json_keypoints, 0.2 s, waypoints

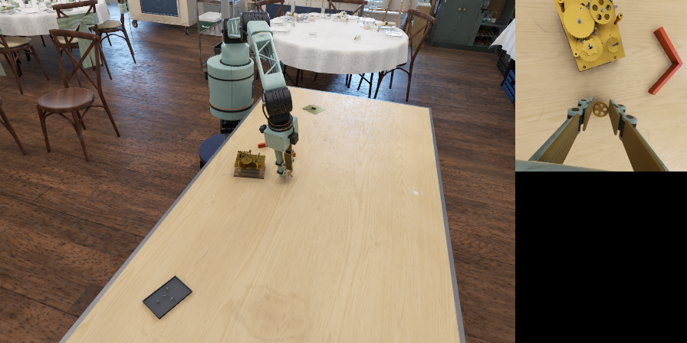R 190 -1020 45, 18 17 -97, 58 78 24, 39. Base. Camera -55 -2136 867, 9 80 -59, 100 -10 2
{"arm": {"points": [168.2, -1040.3, 160.9, 172.7, -1042.9, 37.5, 206.8, -997.3, 51.7]}, "base": [0.0, 0.0, 0.000]}

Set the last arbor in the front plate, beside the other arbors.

{"arm": {"points": [168.3, -1040.5, 183.9, 175.5, -1039.2, 61.6, 204.0, -1001.1, 73.6]}}
